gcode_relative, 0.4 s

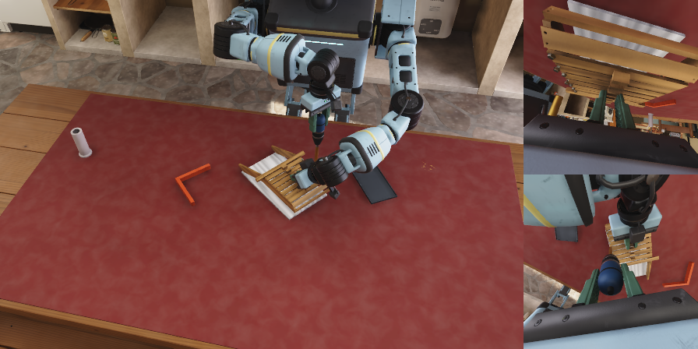R 486 55 286, 0 0 -100, 76 -65 0, 36. L 537 2 102, -46 -55 -70, 77 -64 0, 17. Base. Camera 1561 154 1241, -65 -17 -74, -22 97 -3

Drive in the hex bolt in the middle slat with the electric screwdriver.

T1 G91 G1 X-4.0 Y-4.0 Z-15.6 A0.0 B0.0 C0.0 S26.4
T2 G91 G1 X0.0 Y0.0 Z0.0 A0.0 B0.0 C0.0 S9.7
